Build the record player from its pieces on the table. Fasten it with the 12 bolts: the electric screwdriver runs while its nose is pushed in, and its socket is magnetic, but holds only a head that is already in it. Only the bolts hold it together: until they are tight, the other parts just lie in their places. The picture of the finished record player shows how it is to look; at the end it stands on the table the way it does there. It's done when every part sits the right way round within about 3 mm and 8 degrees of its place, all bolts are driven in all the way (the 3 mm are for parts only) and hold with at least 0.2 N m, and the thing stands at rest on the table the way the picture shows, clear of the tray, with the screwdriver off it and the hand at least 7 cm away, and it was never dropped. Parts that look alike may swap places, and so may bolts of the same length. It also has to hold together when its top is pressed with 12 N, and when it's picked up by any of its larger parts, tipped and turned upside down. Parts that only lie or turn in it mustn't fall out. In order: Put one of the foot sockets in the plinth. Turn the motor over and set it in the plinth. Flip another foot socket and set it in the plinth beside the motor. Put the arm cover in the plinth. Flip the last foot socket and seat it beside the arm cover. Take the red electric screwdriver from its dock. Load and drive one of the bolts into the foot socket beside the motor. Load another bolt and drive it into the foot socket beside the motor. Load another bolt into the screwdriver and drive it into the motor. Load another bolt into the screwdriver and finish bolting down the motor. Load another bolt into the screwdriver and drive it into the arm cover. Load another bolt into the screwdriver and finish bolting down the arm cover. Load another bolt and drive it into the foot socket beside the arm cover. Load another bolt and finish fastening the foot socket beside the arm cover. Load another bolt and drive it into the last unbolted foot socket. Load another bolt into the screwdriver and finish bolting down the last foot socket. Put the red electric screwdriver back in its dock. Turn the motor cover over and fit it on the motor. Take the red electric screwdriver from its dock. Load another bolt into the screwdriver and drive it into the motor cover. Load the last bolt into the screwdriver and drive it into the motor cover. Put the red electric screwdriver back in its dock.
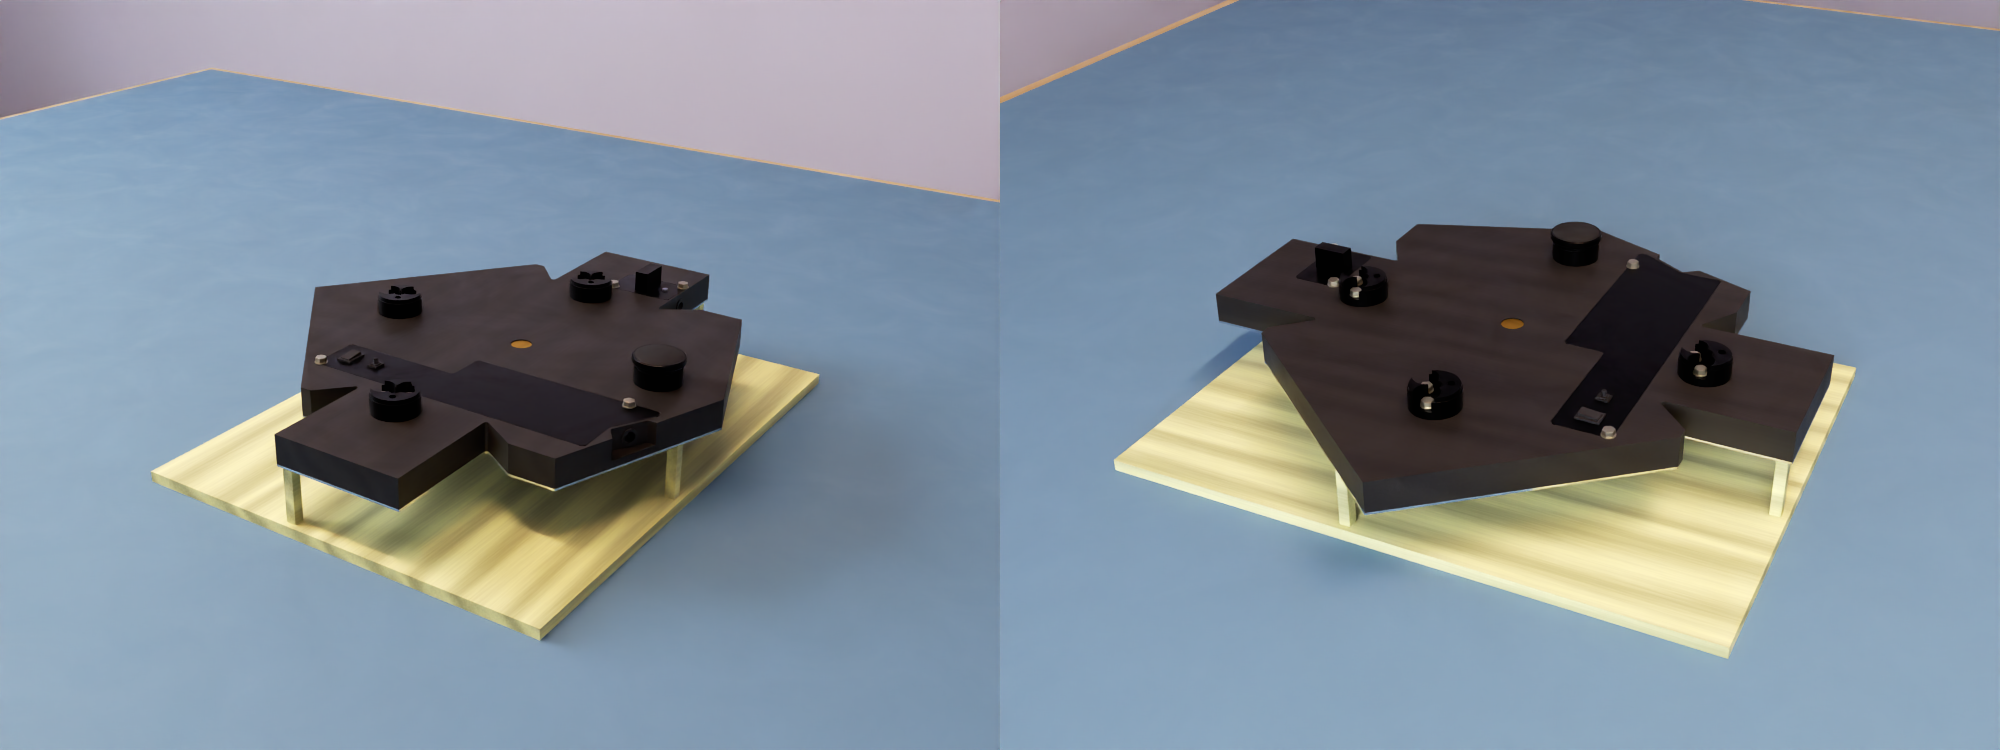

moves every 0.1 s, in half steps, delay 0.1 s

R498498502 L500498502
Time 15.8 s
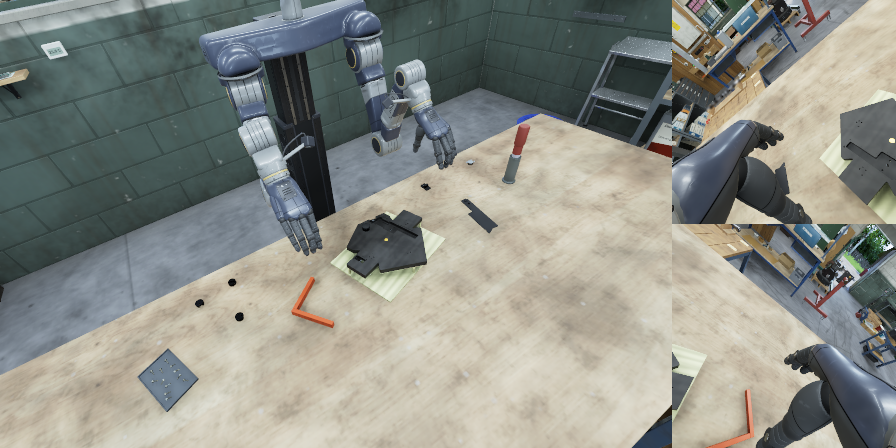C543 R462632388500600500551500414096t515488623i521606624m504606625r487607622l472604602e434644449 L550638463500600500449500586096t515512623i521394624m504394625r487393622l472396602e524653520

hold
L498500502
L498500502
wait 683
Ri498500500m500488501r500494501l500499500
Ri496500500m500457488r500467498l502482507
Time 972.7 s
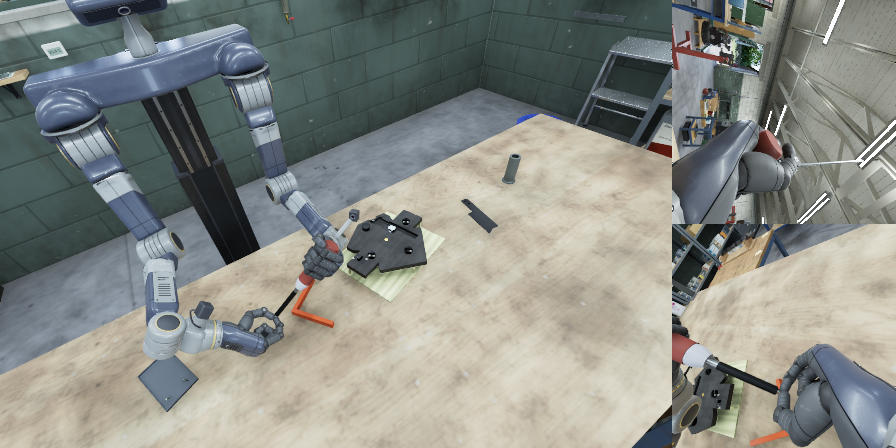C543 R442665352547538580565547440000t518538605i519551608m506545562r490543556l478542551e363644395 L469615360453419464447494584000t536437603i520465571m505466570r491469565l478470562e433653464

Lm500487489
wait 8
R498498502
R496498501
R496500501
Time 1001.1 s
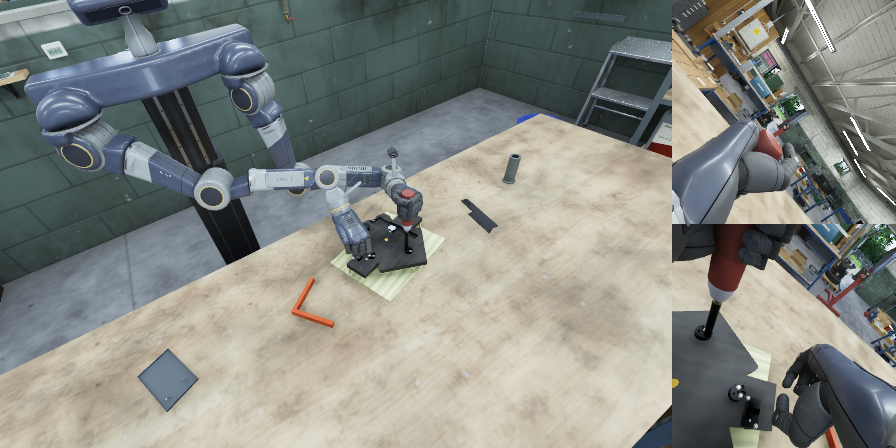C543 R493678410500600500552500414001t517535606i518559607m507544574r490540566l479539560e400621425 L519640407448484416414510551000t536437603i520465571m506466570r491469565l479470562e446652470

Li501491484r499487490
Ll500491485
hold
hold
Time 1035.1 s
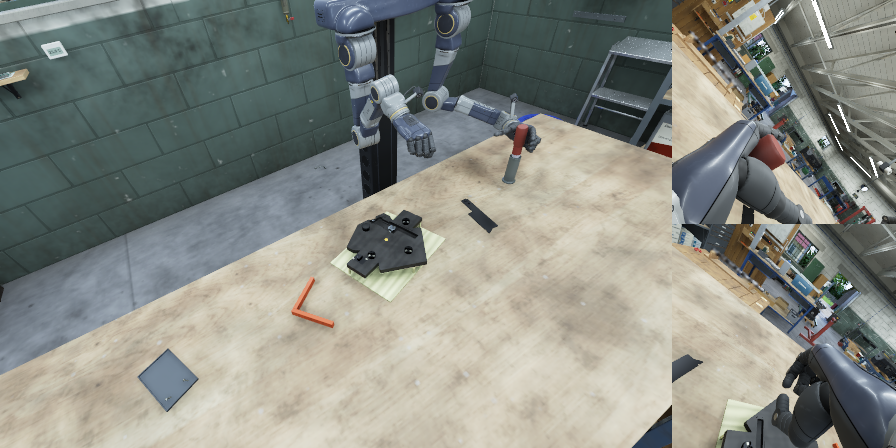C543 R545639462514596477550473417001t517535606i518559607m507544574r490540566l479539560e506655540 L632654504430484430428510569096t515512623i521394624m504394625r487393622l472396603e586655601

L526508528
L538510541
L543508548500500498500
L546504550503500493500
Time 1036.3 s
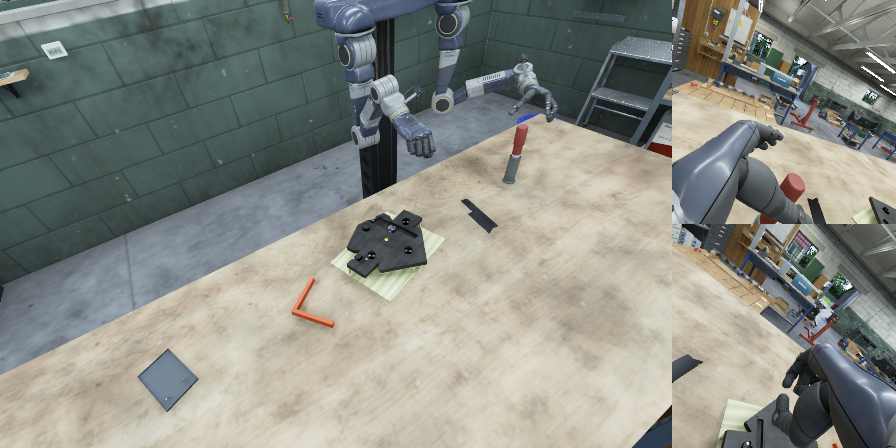C543 R545639462514596477550473417001t517535606i518559607m507544574r490540566l479539560e506655540 L647639521444549433434522572096t515512623i521394624m504394625r487393622l472396603e594655594

L490462501535496448500
L488478500537496448500
L486490498537496446500
L486496498537496446500
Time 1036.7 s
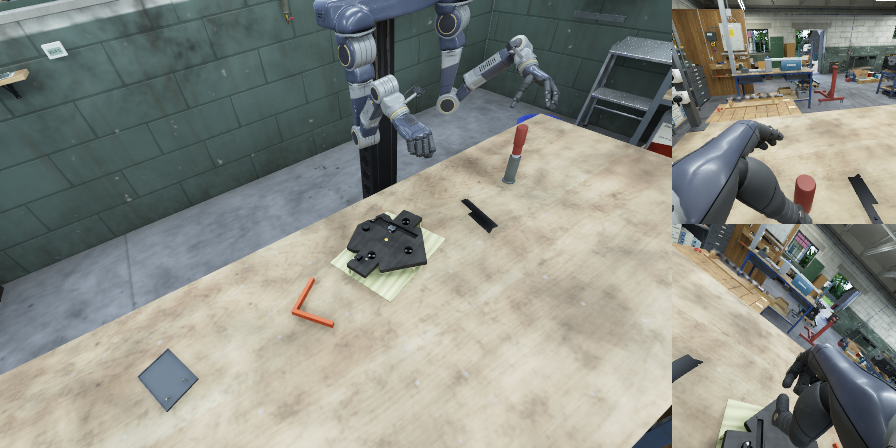C543 R545639462514596477550473417001t517535606i518559607m507544574r490540566l479539560e506655540 L646634521473583451441526576096t515512623i521394624m504394625r487393622l472396603e598655591

L486500498535496448500
L488502500531496453500
L490502501527498462500
L492502501518498473500
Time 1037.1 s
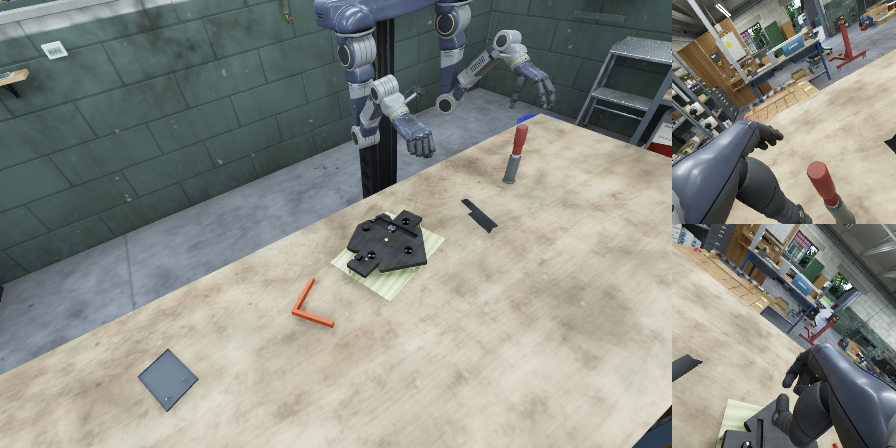C543 R545639462514596477550473417001t517535606i518559607m507544574r490540566l479539560e506655540 L645635521506596472449527582096t515512623i521394624m504394625r487393622l472396603e599655590

L494502501510498484500
L496500501505500493500
hold
L500500502
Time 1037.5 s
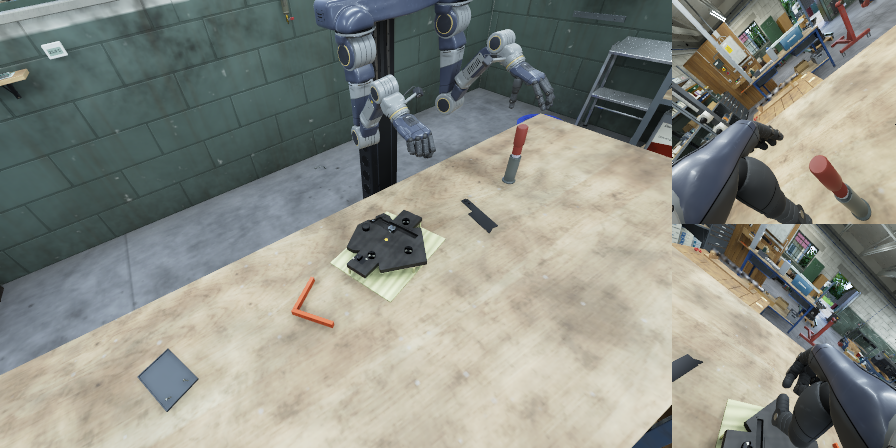C543 R545639462514596477550473417001t517535606i518559607m507544574r490540566l479539560e506655540 L644635521513597477450526583096t515512623i521394624m504394625r487393622l472396603e598655591

hold
hold
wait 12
Li499500500m500513500r500505501l499500500
Li497500500m500539491r500527499l501514506
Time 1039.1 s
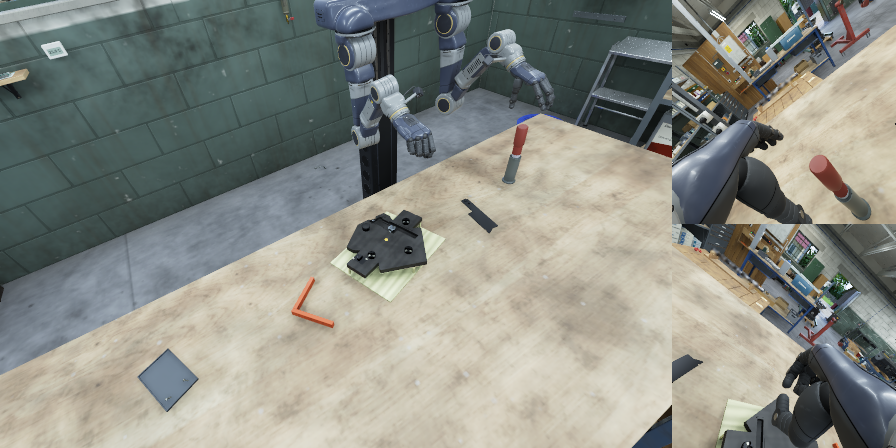C543 R545639462514596477550473417001t517535606i518559607m507544574r490540566l479539560e506655540 L644635521513597477450526583096t515512623i521394624m504396625r487394622l472396603e598655591

Li495500500m501557468r501560478l504546502
Lm502548454r502560452l507562477
Lm502525459r504537450l505549453
Lr503510468l503518457
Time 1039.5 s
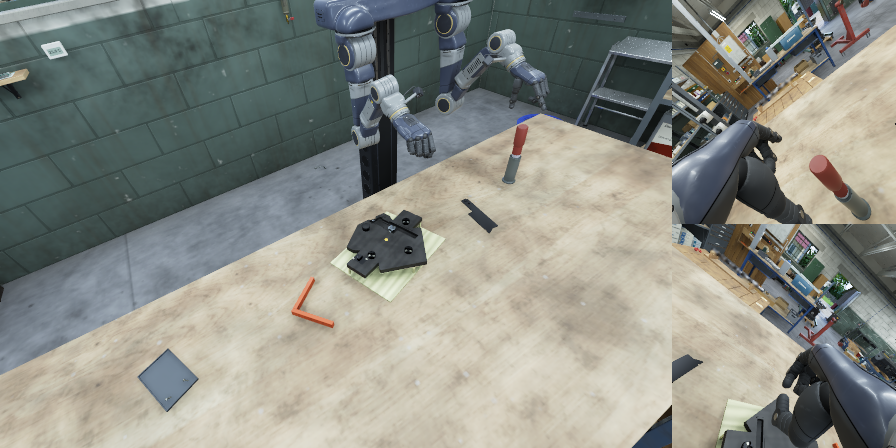C543 R545639462514596477550473417001t517535606i518559607m507544574r490540566l479539560e506655540 L644635521513597477450526583071t515512623i516396624m506456582r490460580l478461585e598655591

Lr500501490l501501478
Lm500500498r500500494l501500494
Ll501500496
Lr500500498l500500498
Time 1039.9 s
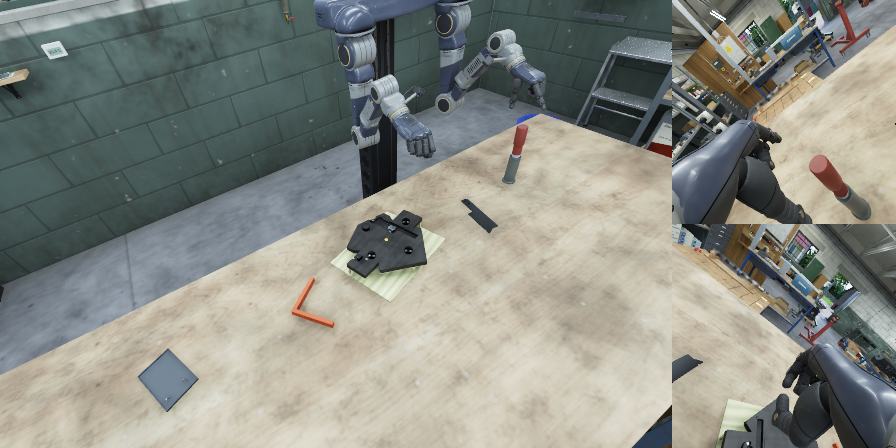C543 R545639462514596477550473417001t517535606i518559607m507544574r490540566l479539560e506655540 L644635521513597477450526583071t515512623i516396624m506457575r490460567l479462562e598655591

Rt500498504i499504506 Lr500500499
Rt500487513i497517515 Ll500500499
Rt501471518i496534517 Lr500499499
Rt499460513i498540509
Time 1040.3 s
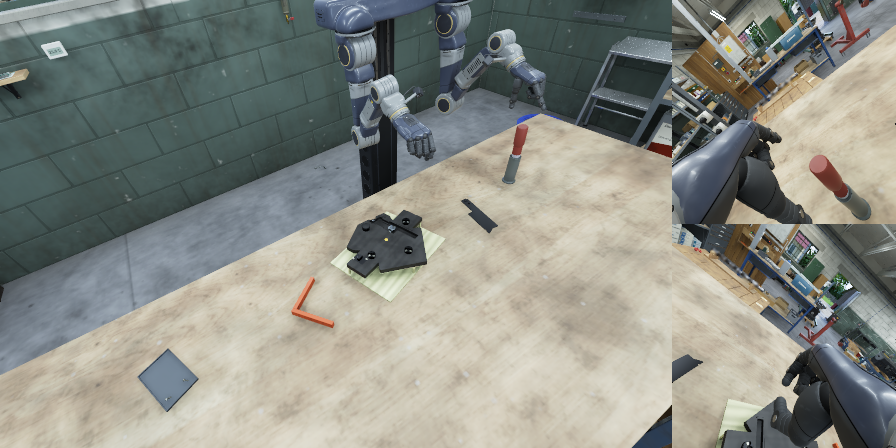C543 R545639462514596477550473417022t518523618i515576622m507544574r490540566l479539560e506655540 L644635521513597477450526583071t515512623i516396624m506456574r490460566l479461560e598655591

Rt500469506i500528502
Rt498480499
Rt498491498i501505499
hold
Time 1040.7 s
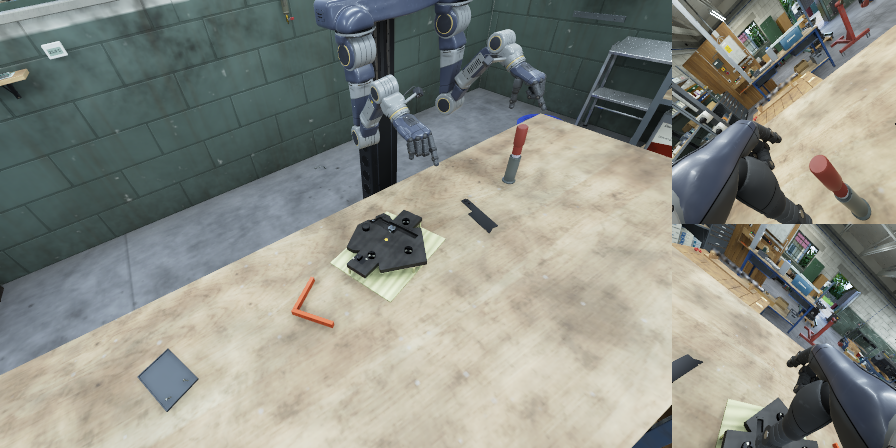C543 R545639462514596477550473417069t516490624i515604624m507544574r490540566l479539560e506655540 L644635521513597477450526583071t515512623i516396624m506456574r490460566l479461560e598655591

hold
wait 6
Lt500498500i500501500
L493498497t499487501i499509501
L484498488500500502500t500484500i499512501
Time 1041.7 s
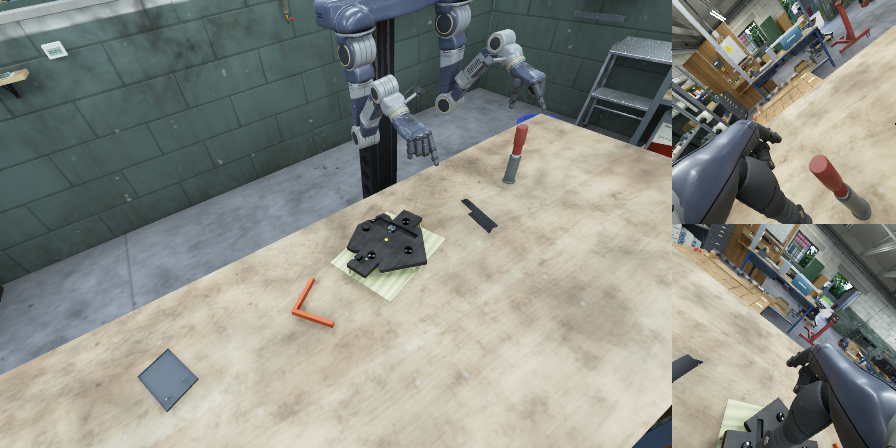C543 R545639462514596477550473417071t515488623i516604624m507544574r490540566l479539560e506655540 L644635521513597477450526583068t515510623i516398625m506456574r490460566l479461560e598655591

L468498476503502504500t500485496i500509500
L450498463505504503500t500488489
L436498453505504505500t501488484i500506491
L427498444503504510500t501490486i500509485
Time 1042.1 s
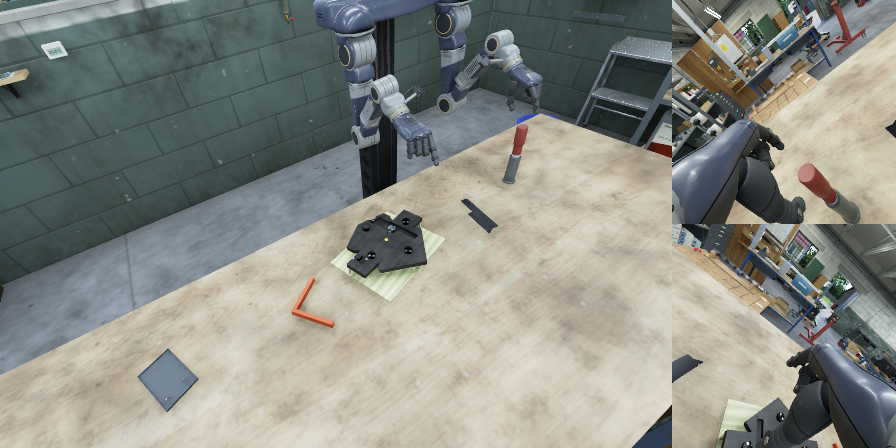C543 R545639462514596477550473417071t515488623i516604624m507544574r490540566l479539560e506655540 L636635515510597479451523584043t515491618i515410626m506456574r490460566l479461560e601654587

L422498439503504510500t501488492i500511483
L418496437505506509500t501491497i501509489
L421500441505506509500t500495499i501510495
L427508446505504509500t500498500i501505499
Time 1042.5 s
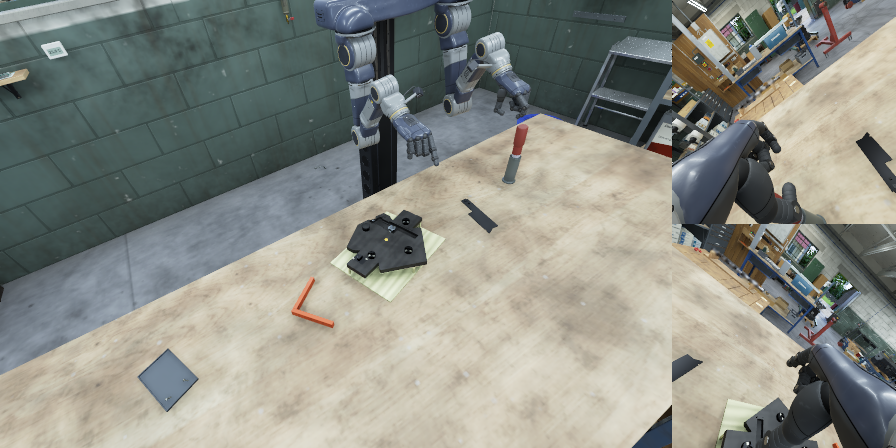C543 R545639462514596477550473417071t515488623i516604624m507544574r490540566l479539560e506655540 L618635501502598483453516587023t517478607i516424608m506456574r490460566l479461560e604652576

L437522455505504509500i501505500
L448538465503506508500
L462562475503506508500
L475584481503504508500t500501499i500501499
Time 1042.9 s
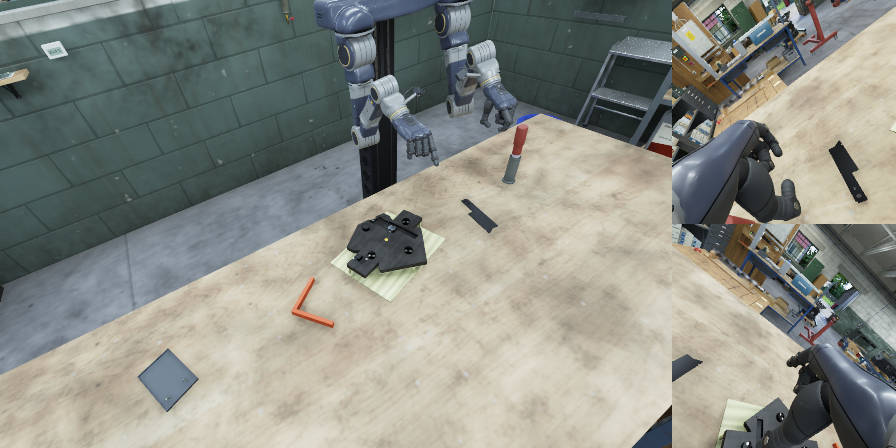C543 R545639462514596477550473417071t515488623i516604624m507544574r490540566l479539560e506655540 L605642491496599487455510589019t517477607i517430608m506456574r490460566l479461560e602652575

L484594488503504508500t500498499i500504499m500500498r500500499l500499499
L487598492503504508500t501495498i501506498m500500497r500500497l501500497
L487602492503504506500m500500497l501500497
L485604492503504506500t500501501i499497501m500500502r500500501l500500501
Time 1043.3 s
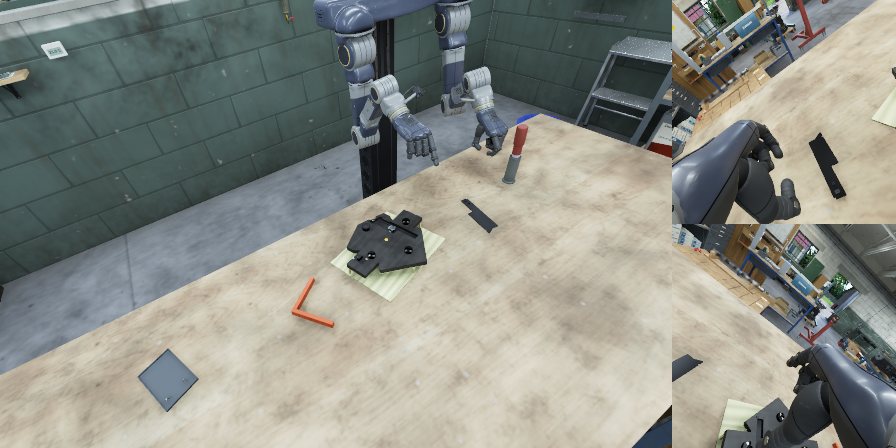C543 R545639462514596477550473417071t515488623i516604624m507544574r490540566l479539560e506655540 L601663488490599491458504591014t517474605i518434607m506456572r490460564l479461558e599654585

L483602492503502508500i499495501m500500502l500500502
L487598492503502508500
L489590492503504506500t500501500m500500501
L489578494503504506500
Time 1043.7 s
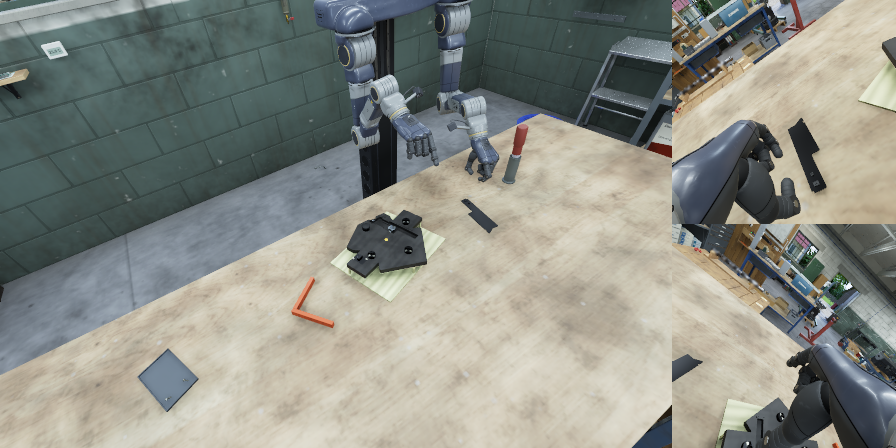C543 R545639462514596477550473417071t515488623i516604624m507544574r490540566l479539560e506655540 L597686486484599494460499592017t517476607i517430607m506457574r490460566l479461559e597655589

L490560498
L492540497500500502500
L496520499
L498506500
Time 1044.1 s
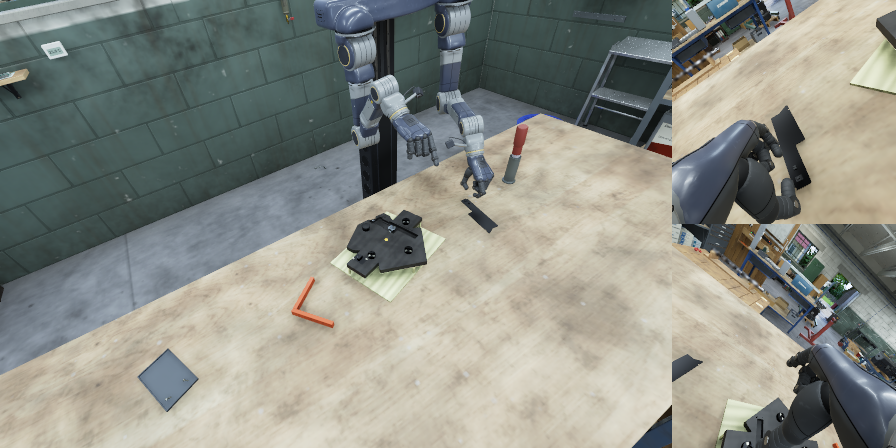C543 R545639462514596477550473417071t515488623i516604624m507544574r490540566l479539560e506655540 L595698485482598496462496592017t517476606i517430607m506457574r490460566l479461559e597655589

hold
hold
hold
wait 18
L500504500
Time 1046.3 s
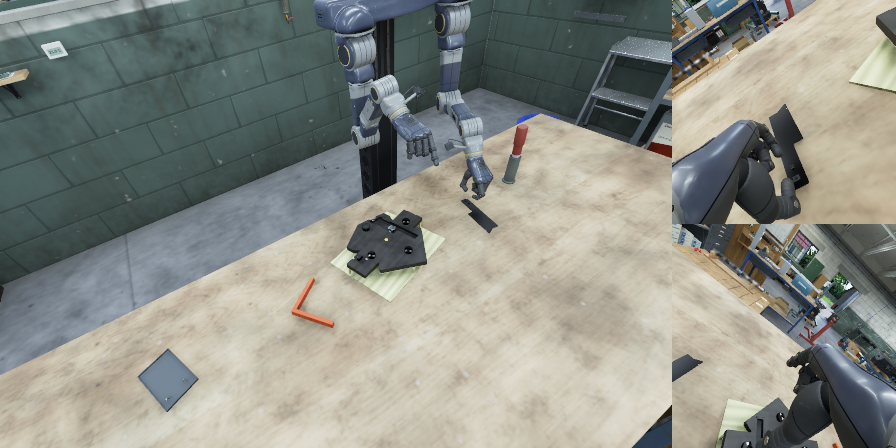C543 R545639462514596477550473417071t515488623i516604624m507544574r490540566l479539560e506655540 L595698485482598496461497592017t517476606i517430607m506457574r490460566l479461559e597655590

L502510500
L502520500
L500526500498500500500
L498528502
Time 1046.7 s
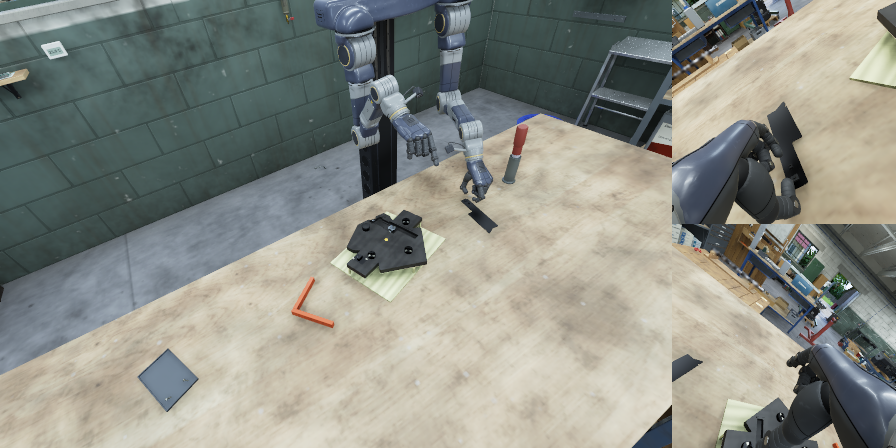C543 R545639462514596477550473417071t515488623i516604624m507544574r490540566l479539560e506655540 L595702484482598496462497592017t517476606i517430607m506457574r490460566l479461559e597655590

L497524505
L496518503
L498512500
L498504500
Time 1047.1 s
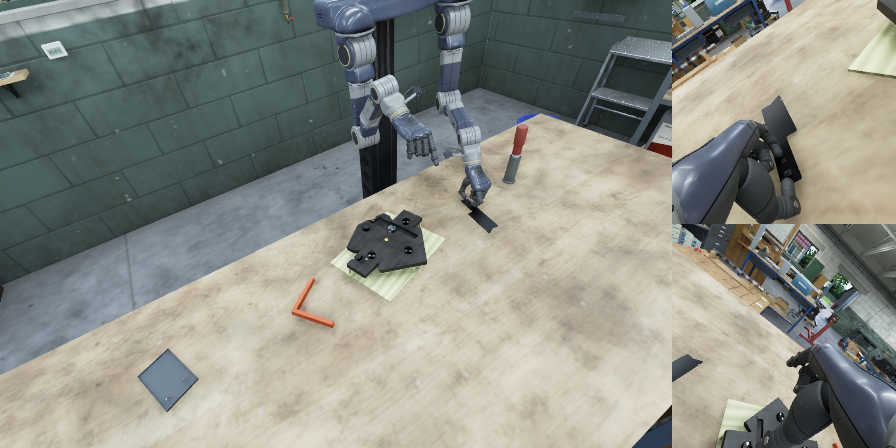C543 R545639462514596477550473417071t515488623i516604624m507544574r490540566l479539560e506655540 L595707485482598496462497592017t517476606i517430607m506457574r490460566l479461559e597655590

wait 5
L500500502
hold
L500502502
hold
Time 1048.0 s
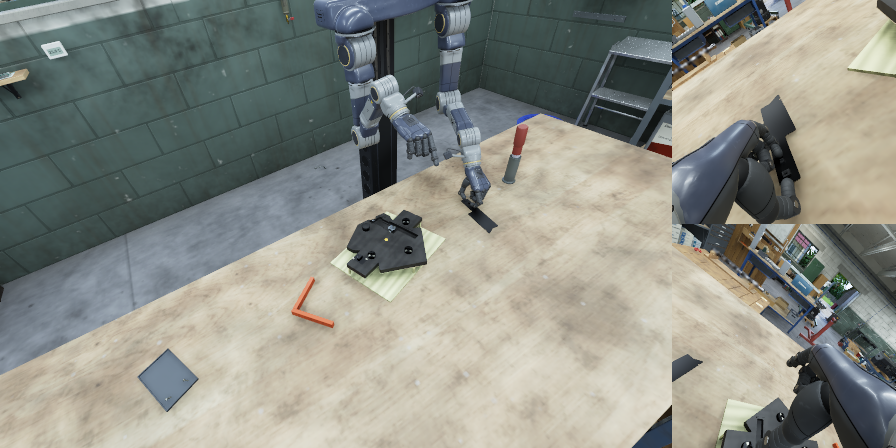C543 R545639462514596477550473417071t515488623i516604624m507544574r490540566l479539560e506655540 L595707485482598495462497592017t517476606i517430607m506457574r490460566l479461559e597655590

L498502502
hold
L498502502t501495501i501504501
L498504502
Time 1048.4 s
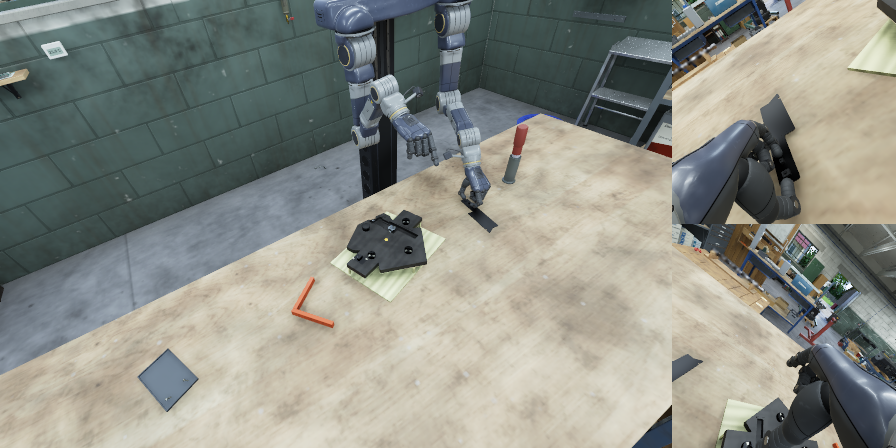C543 R545639462514596477550473417071t515488623i516604624m507544574r490540566l479539560e506655540 L595707485482598495461497592016t517475606i517431607m506457574r490460566l479461559e597655590

hold
L498504502t500498500i500505500
Lt499503500
Li500505501
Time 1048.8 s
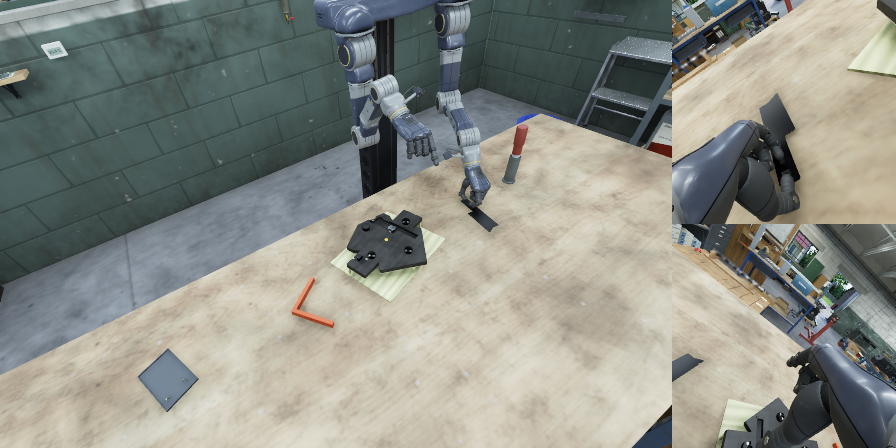C543 R545639462514596477550473417071t515488623i516604624m507544574r490540566l479539560e506655540 L595707484482598495461497592011t517472607i518436607m506457574r490460566l479461559e597655590

Lt500500499i500501500
Lt500496499i500503499m500500498r500500498l500500499
Lt501492498i501505497m500500497r500500497l501500497
L499504504i501506497m500500497
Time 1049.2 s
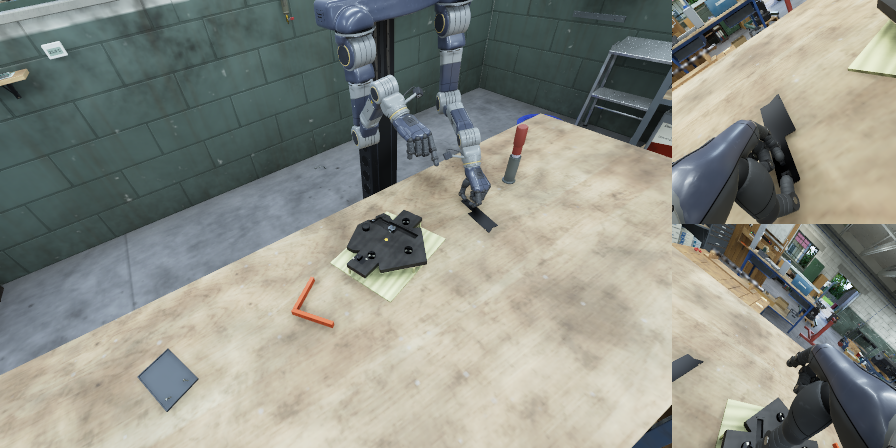C543 R545639462514596477550473417071t515488623i516604624m507544574r490540566l479539560e506655540 L595707484482598495462497592010t517472606i518437607m506457573r490460564l479461558e597655590

Lt501492497i502508497m500500497r500500497
Li501508497m500500497r500500497l501500497
Lm500500497
L498506502m500500497r500500497
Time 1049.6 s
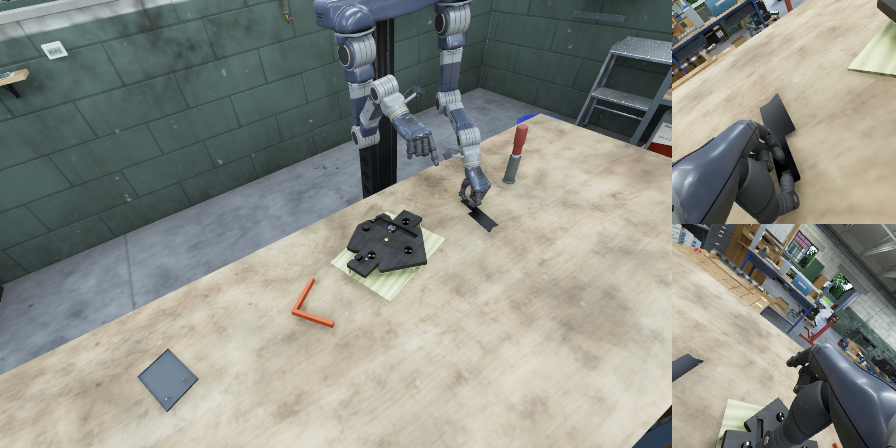C543 R545639462514596477550473417071t515488623i516604624m507544574r490540566l479539560e506655540 L595707484482598495462497592010t518471606i518437607m506457569r490460561l480461555e597655590

Lt500493497m500500497r500500497l500500498
Lm500500497
Lm500500497r500499498l500499498
Lm500500497
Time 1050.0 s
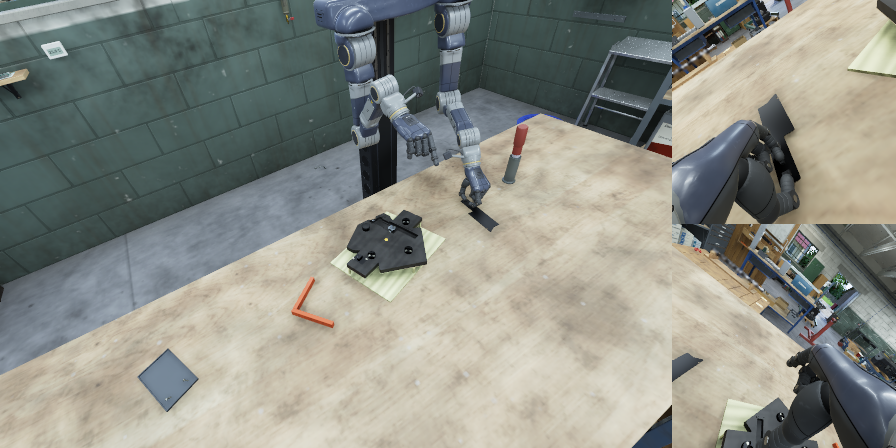C543 R545639462514596477550473417071t515488623i516604624m507544574r490540566l479539560e506655540 L595707484482598495462498592010t518471607i518437607m506456566r491460558l479461553e597655590

Lm500499498r499499499l500499499
Lm500499498r499499499l500499499
hold
Lm500499499r500499499l500499499
Lr500499499
hold
Lr500498499l500499500
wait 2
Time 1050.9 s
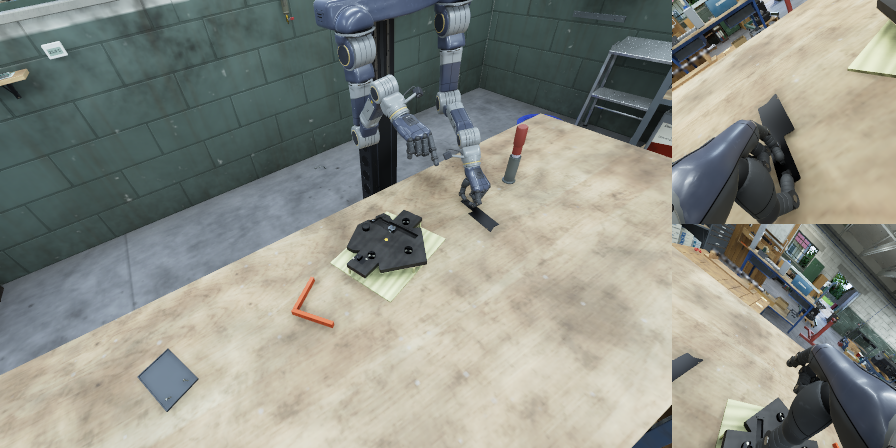C543 R545639462514596477550473417071t515488623i516604624m507544574r490540566l479539560e506655540 L595707484482598495462498592010t518471607i518437607m506455562r490456556l478458551e597655590

hold
hold
hold
hold
hold
Lt499493496
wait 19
R500500502t500510501i499495501
R503502504495498497500t500517501i499488501 L498500502
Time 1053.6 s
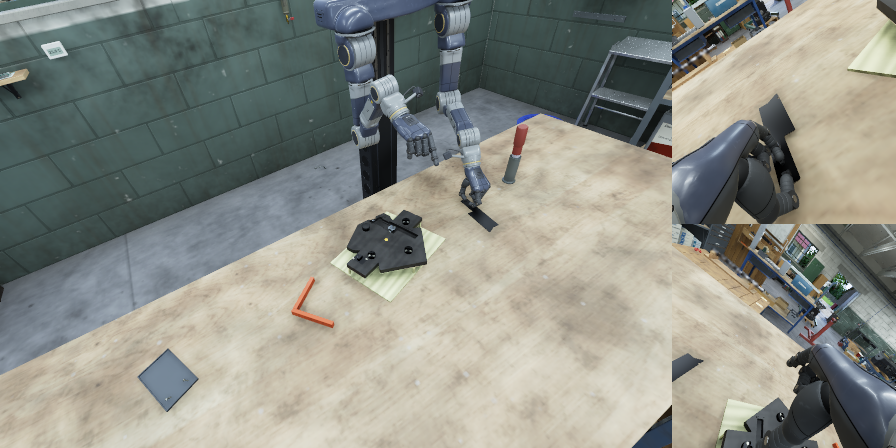C543 R545639462514596477550473417071t515488623i516604624m507544574r490540566l479539560e506655540 L595707484482598495462498592010t517471606i518437607m506455562r490456556l478458551e597655590

R505504505491498493500t500516501i500488501 L498492502
R505508509486496488500t500514500i500492499 L500476502
R511512517481494483500t500514500i500492499 L502456502500502500500
R511514521477494479500t500514500i500489500 L502436500500504500500
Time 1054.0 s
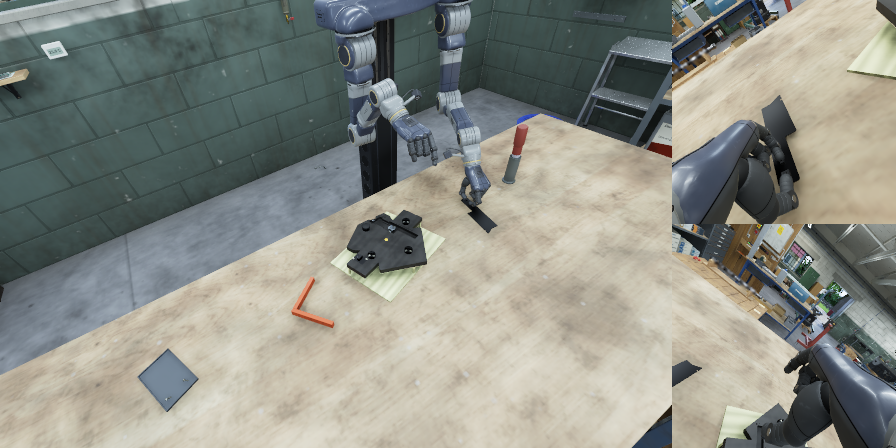C543 R547640463521593470550464421045t515507624i515590625m507544574r490540566l479539560e497654552 L595704484482598496462497592010t517470606i518436608m506455562r490456556l478458551e597655590

R513514522472492476500t500512500i500487500 L502424498500506500500
R513516522470490474500t500510500i500488500 L500422498500512500500
R515518520470490474500t500508500i500488500 L498422500500520500500
R515518520472492474500t500507500i500488500 L500424502500526500500
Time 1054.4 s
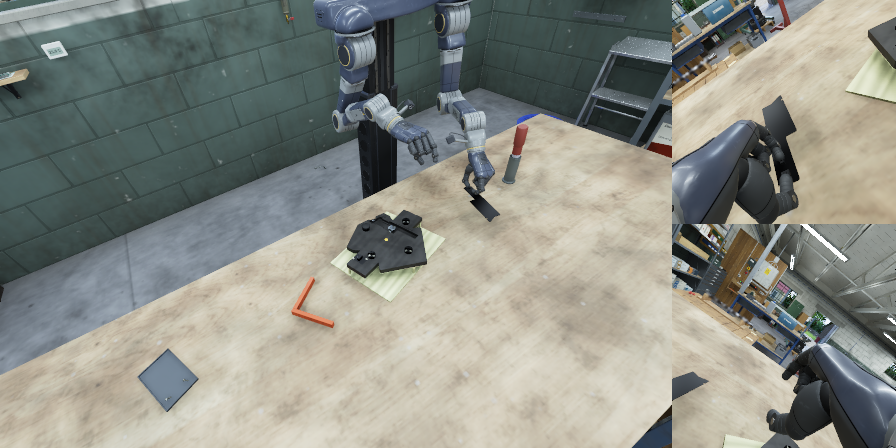C543 R551643467539580454546440434023t515522624i515576625m507544574r490540566l479539560e482646571 L595688484481598497469497595010t517470606i518436608m506455562r490456556l478458551e598655586

R513518520472494474500t500498500i500498500 L503430504500530500500
R509518517474494477500t501508498i501490498m500500498r500500499l500500499 L501438504500530500500
R506516513477496479500t502519495i503481494m500500497r500500497l500500497e390458427 L498442502500528500500
R508514515474494477500t503531490i505471489l501500497e422468423 L498442500500528500500
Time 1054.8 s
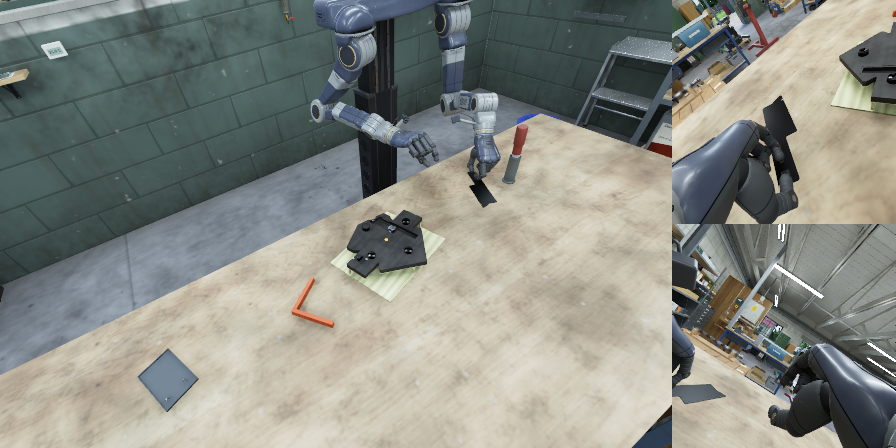C543 R554647470554562443537422450013t515527623i516566625m507544573r490540565l479539559e458636564 L595673485482598501490497599010t517470606i518436608m506455562r490456556l478458551e601653580

R511514523470492476500i504477490m500500497r500500497 L500438500500530500500
R514516524470492476500t501513495i500489496m500500497r500500497l501501497 L500444502500532500500
R514516524472492476500t500507497i496494498m500500497 L500452502500534500500
R512516525472492474500t501505499i497495499m500500497r500500497 L500466500500538500500t500494497
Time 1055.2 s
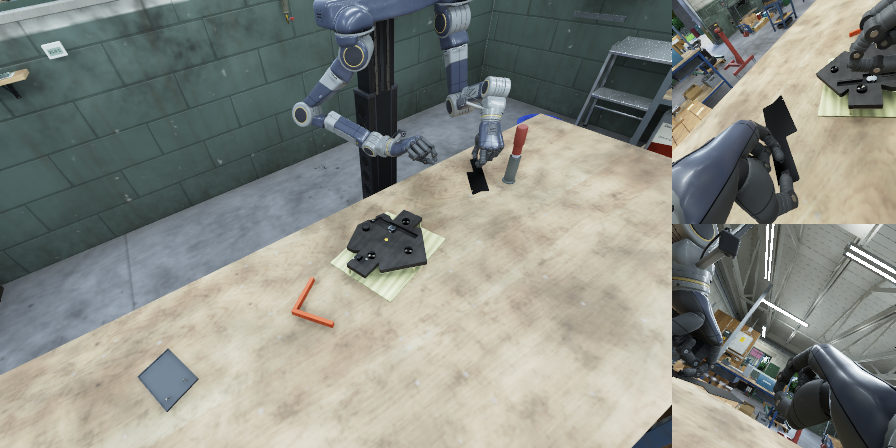C543 R556650474567539436524408469000t516542620i519552621m507544569r490540561l479539556e452634550 L595661484483598505513497599010t517470606i518436608m506455562r490456556l478458551e606650572

R509520523470492474500t500487504i498512504m499500505r500499503l500500502 L499480496500540500500
R511520521472492476500i498512504r500500504e531530463 L499490494500540500500i502509496
R514516516477492479500 L497494494500540500500
R516512510482494485500m500500502r500500502l500500502 L497496496500538500500
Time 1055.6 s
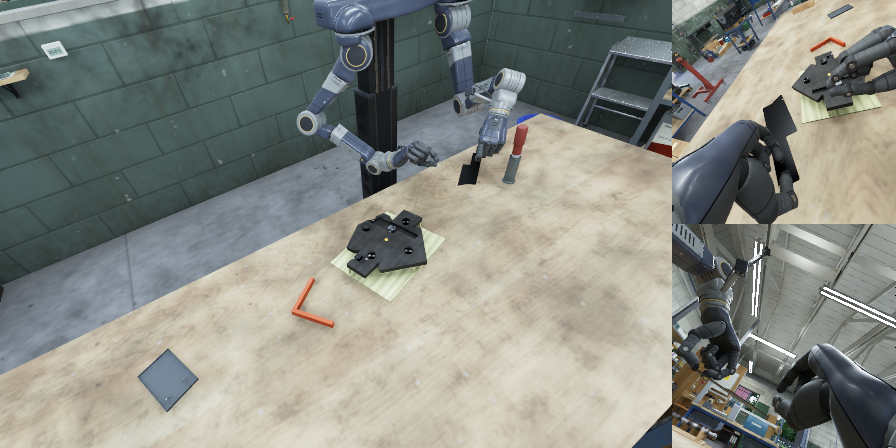C543 R559653478575512435507401491006t515532624i516562625m506544573r490539563l479540557e458641543 L595657483486598510542497590010t517470606i518436608m506455562r490456556l478458551e611646564

R517508504486496488500r500500502 L498498498500534500500
R514504500491498493500l500500502 L498498498500526500500
R510502499r500501501 L498498500500516500500
R504500499l500499501 L498498502498508500500
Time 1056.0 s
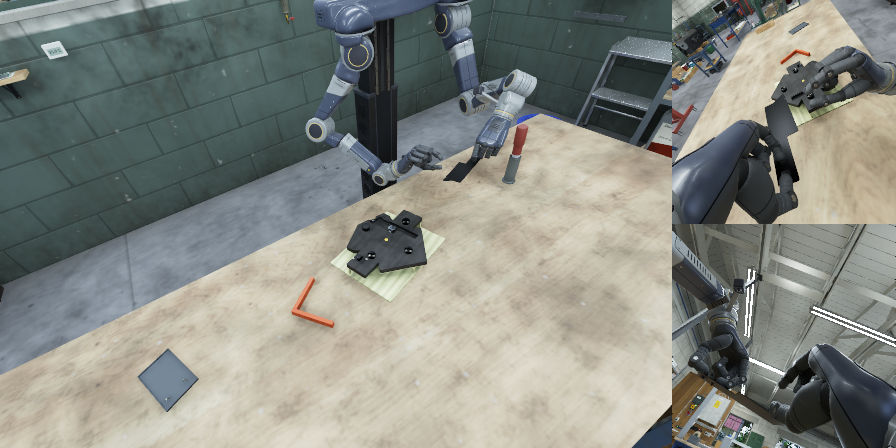C543 R562655479578500437500400500010t515529624i515564626m506544574r490540566l479540559e464644541 L594656482489598514562496578010t517470606i518436608m506455562r490456556l478458551e613643560

hold
L500498502500500500500
hold
L500500502
